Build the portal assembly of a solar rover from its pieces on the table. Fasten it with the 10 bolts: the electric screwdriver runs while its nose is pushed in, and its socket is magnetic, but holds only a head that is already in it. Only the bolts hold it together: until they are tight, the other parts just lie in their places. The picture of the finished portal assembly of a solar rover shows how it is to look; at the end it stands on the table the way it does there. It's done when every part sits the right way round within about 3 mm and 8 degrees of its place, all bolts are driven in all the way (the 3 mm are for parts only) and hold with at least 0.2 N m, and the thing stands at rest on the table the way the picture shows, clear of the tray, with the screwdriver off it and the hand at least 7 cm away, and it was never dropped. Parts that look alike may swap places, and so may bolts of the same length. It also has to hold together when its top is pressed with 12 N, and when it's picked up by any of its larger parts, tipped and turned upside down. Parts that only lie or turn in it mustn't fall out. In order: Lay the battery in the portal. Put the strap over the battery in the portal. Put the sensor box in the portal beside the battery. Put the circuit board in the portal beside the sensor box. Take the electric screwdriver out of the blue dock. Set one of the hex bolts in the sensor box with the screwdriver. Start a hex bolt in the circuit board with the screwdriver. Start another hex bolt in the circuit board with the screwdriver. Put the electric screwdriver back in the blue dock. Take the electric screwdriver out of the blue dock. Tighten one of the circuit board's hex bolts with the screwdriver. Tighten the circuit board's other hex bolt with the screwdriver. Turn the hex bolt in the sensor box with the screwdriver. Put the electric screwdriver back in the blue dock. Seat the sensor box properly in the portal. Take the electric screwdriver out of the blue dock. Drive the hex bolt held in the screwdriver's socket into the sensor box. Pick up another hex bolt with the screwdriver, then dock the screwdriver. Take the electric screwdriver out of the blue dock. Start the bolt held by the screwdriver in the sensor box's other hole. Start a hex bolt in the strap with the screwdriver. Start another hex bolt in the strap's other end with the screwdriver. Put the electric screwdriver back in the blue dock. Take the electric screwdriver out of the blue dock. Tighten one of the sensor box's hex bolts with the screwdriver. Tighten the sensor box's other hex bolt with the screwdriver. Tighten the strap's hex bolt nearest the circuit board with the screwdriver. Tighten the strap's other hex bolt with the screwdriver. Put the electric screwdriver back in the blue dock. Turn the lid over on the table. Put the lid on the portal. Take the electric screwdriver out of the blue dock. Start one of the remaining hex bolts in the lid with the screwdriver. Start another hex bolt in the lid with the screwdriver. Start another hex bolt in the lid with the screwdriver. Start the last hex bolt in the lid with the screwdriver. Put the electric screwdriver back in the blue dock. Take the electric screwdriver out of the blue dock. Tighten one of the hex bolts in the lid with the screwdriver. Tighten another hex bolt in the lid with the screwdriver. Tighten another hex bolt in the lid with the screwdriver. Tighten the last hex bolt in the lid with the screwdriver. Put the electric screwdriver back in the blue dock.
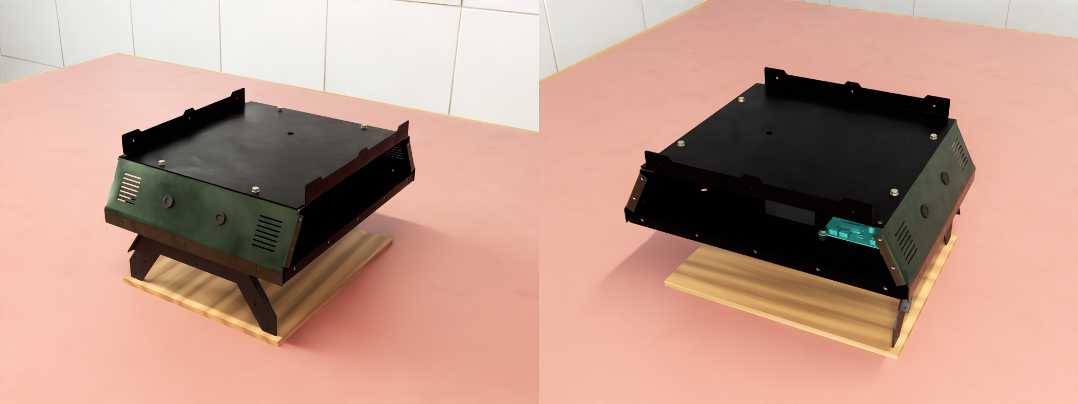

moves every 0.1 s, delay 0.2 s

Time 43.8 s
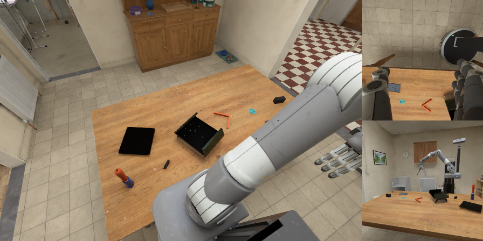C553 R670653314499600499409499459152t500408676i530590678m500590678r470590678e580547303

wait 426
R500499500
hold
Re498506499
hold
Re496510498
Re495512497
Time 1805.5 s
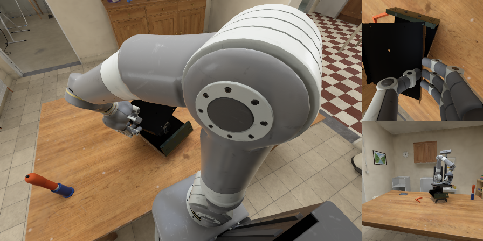C553 R452633345515594530454533417000t500486674i530506678m500506677r470506677e518524278

R523522506502510498500
R514520504501506499500
R507520501500503499500
R502519500
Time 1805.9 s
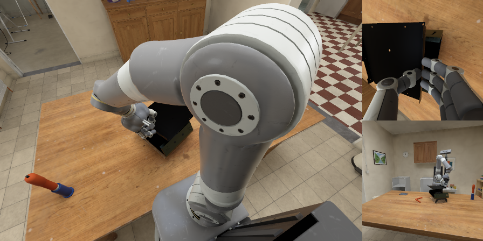C553 R466643349522594527439535429000t500486674i530506678m500506677r470506677e517525279

R500516500501500500500
R500510500
R500504499
hold
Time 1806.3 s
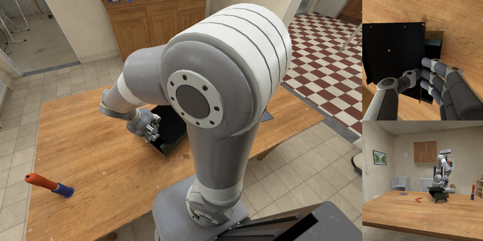C553 R468651349524594526437535431000t500486674i530506678m500506677r470506677e512525282

R500499500
hold
hold
R500499500500500499500
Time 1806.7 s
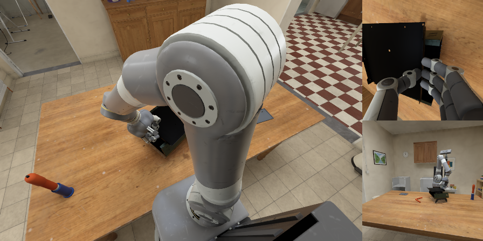C553 R468653349523594527437535430000t500486674i530506678m500506677r470506677e511525282

hold
hold
hold
hold
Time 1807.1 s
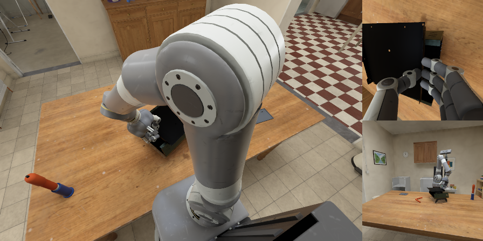C553 R468653349524594526437535430000t500486674i530506678m500506677r470506677e511525282

hold
hold
hold
hold
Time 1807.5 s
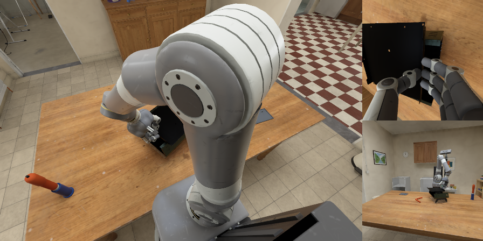C553 R468653349524594526437535430000t500486674i530506678m500506677r470506677e511525282

hold
hold
hold
hold
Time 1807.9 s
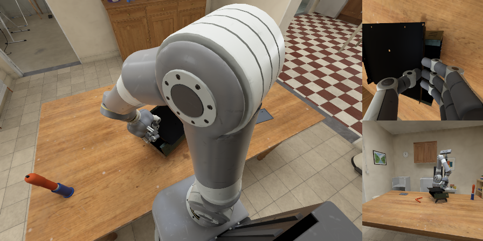C553 R468653349524594526437535430000t500486674i530506678m500506677r470506677e511525282

hold
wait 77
R498500500
R492501500
R487502500500500500500
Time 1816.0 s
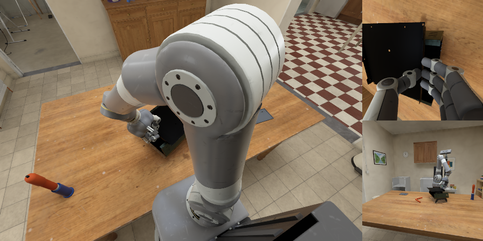C553 R468653349524594526437535430000t500486674i530506678m500506677r470506677e511525282

R486503500499500500500
R487502500
R487501500499500501500
R488502500e490502500
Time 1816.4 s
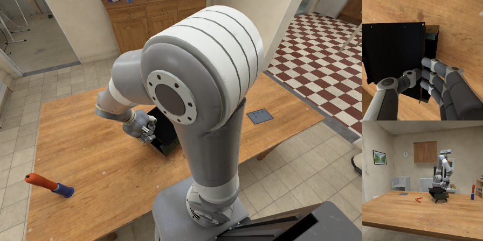C553 R462654349523594525437534430000t500486674i530506678m500506677r470506677e507526284

R490502500
R493503499500500500500
R497503500499500501500
R499503501497500503500
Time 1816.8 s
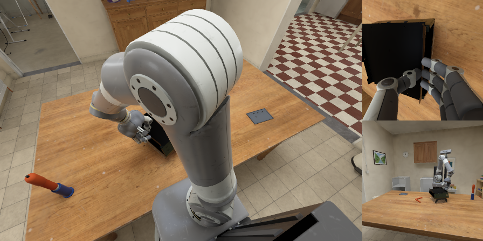C553 R457655349523594524437533430000t500486674i530506678m500506677r470506677e503527284

R500502501495500505500
R501501501493500507500
R502501502490500508500
R502502503489500509500
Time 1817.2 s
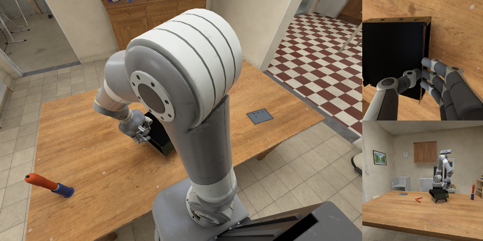C553 R457656349517597518435524428000t500486674i530506678m500506677r470506677e503527285

R501502503491500509500
R501502503493500507500
R501503502495500505500t500522488
R501502501497500503500
